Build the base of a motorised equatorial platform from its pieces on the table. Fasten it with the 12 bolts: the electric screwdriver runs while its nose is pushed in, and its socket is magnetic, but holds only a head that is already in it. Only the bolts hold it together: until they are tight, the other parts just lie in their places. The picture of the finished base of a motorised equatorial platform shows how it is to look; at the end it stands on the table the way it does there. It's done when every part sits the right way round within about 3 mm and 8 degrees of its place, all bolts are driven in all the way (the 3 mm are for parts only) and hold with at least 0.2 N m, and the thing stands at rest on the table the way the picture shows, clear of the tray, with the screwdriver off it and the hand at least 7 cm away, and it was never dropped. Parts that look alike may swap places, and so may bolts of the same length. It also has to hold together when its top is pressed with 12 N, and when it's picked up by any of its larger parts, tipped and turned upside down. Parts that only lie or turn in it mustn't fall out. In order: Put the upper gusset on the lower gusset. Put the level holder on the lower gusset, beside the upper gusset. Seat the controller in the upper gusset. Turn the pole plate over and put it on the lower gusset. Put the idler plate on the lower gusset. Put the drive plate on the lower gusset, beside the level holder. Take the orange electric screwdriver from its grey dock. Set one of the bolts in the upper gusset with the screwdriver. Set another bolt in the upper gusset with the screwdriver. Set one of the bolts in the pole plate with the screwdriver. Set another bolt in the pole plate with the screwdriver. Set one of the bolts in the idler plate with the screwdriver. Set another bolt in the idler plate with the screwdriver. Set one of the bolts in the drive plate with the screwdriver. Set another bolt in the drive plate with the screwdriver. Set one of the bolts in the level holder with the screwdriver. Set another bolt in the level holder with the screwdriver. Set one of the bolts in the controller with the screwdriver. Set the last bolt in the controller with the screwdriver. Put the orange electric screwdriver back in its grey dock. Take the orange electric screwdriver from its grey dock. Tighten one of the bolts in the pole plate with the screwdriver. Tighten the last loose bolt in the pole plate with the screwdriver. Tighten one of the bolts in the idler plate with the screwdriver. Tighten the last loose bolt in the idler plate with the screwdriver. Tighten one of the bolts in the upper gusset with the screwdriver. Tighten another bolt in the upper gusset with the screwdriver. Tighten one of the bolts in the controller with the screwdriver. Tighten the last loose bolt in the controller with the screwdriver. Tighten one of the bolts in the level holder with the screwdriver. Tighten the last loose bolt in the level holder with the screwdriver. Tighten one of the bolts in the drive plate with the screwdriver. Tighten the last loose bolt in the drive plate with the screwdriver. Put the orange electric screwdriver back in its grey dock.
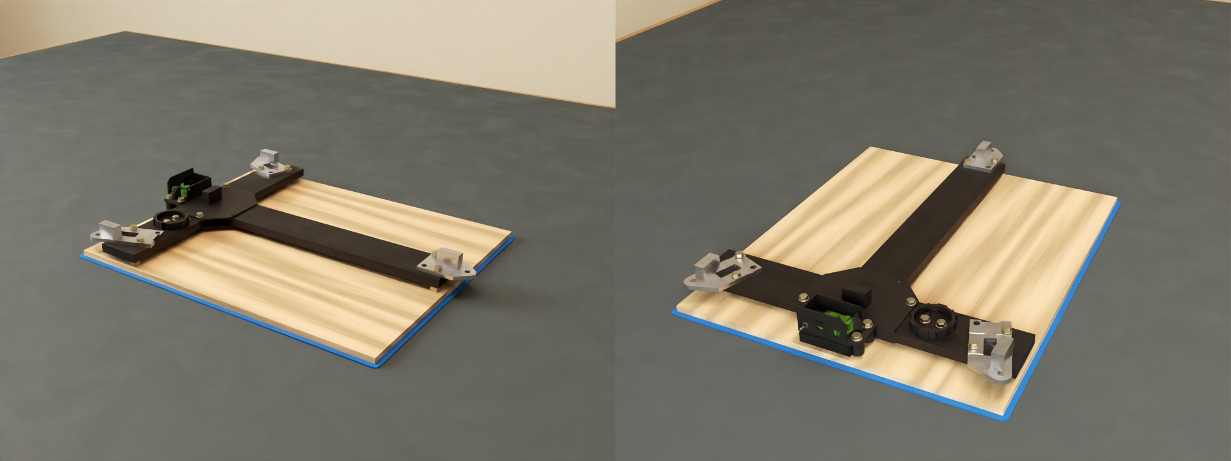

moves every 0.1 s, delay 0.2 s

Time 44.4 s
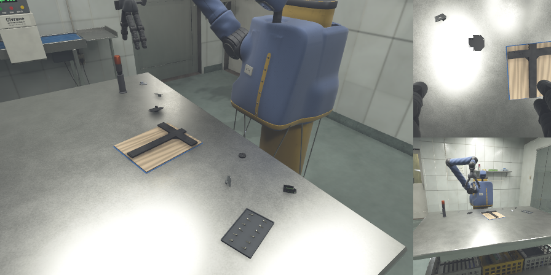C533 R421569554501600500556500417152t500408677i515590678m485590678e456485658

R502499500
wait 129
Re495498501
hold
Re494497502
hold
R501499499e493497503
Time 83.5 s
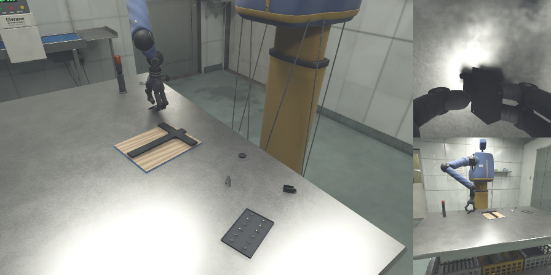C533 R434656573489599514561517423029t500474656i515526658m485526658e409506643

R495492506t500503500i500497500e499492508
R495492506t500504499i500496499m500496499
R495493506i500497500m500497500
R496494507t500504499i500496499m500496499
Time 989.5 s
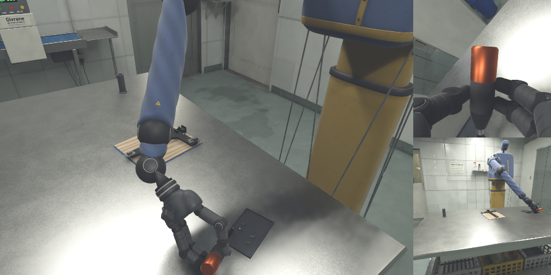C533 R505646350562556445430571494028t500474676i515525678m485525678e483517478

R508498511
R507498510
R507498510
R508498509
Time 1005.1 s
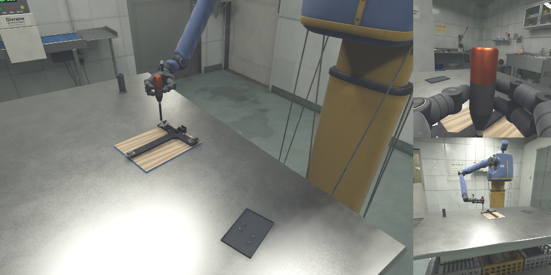C533 R448617529501499400400501499028t500474676i515524677m485525678e514520645

hold
hold
hold
hold
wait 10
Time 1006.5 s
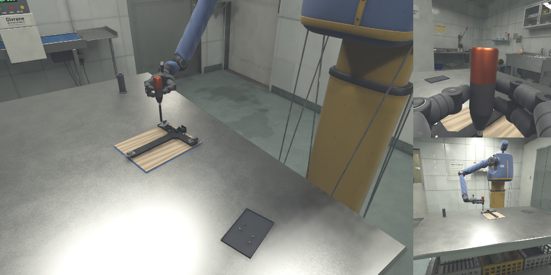C533 R448617529501499400400501499028t500474676i515524677m485525678e514521644

R500499500
R498501501
R498501500
R500500499
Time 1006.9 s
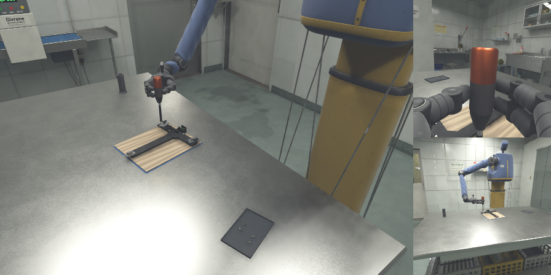C533 R447618529501499400400501499028t500474676i515524677m485525678e514522644

R502499499
R502500499
R501500499
R501500500
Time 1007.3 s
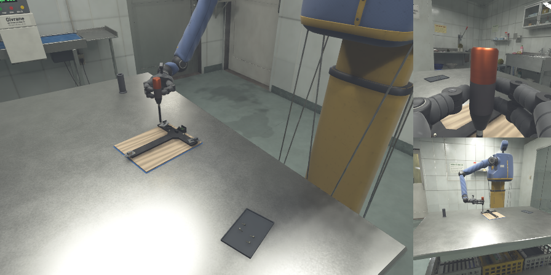C533 R447619529501499400400501499028t500474676i515524677m485525678e514522644

R501500500
R501500500
R501500500
hold
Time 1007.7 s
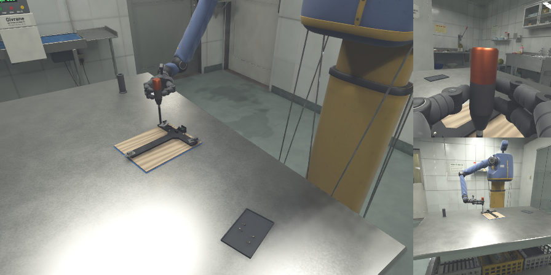C533 R447620529501499400400501499028t500474676i515524677m485525678e514523643

R501499499
R501500499
hold
R501500500
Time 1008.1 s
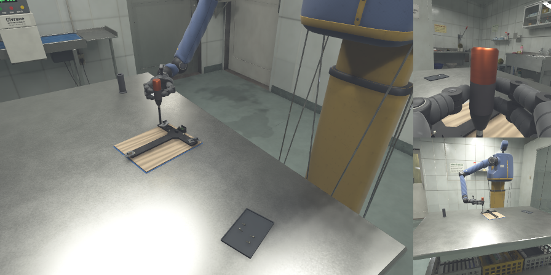C533 R447621529501499400400501499028t500474676i515524677m485525678e514525643

R502501500
R502498500
hold
hold
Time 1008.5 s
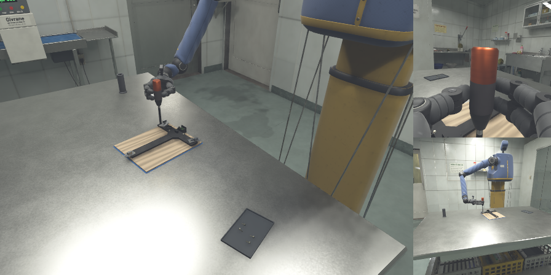C533 R447621529501499400400501499028t500474676i515524677m485525678e514525642

R501498499
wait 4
R501500500
R501501500
R502501499
R502501499
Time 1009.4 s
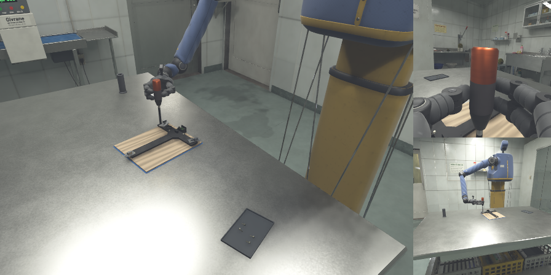C533 R446621529501499400400501499028t500474676i515525677m485525678e514525642

hold
R501501500
hold
hold
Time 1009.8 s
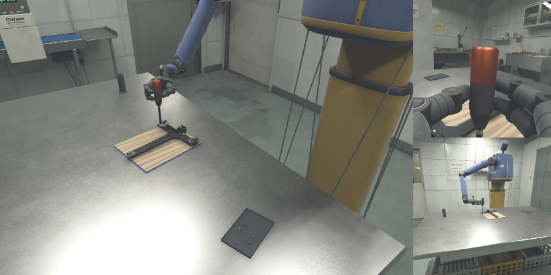C533 R447622529501499400400501499028t500474676i515525677m485525678e514525642

hold
R502501500
hold
hold
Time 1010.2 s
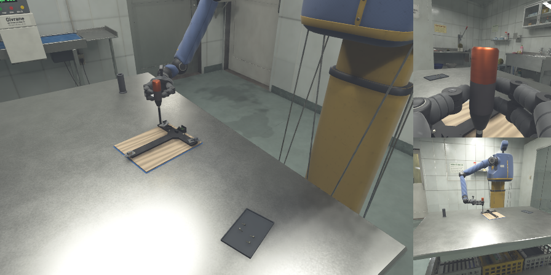C533 R446622529501499400400501499028t500474676i515525677m485525678e514526642

hold
hold
hold
hold
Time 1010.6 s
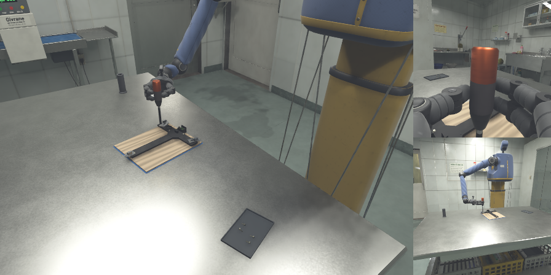C533 R446622529501499400400501499028t500474676i515525677m485525678e514526642

hold
hold
Re529520511
hold
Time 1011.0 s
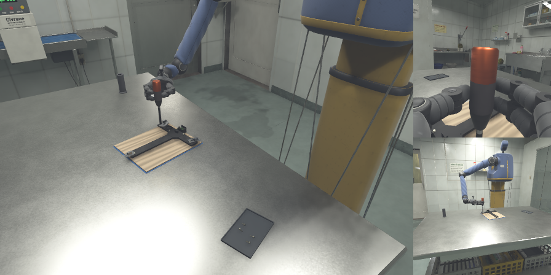C533 R446622529501499400400501499028t500474676i515525677m485525678e514526642

R504497502
R503494502
R502491499
R503486497
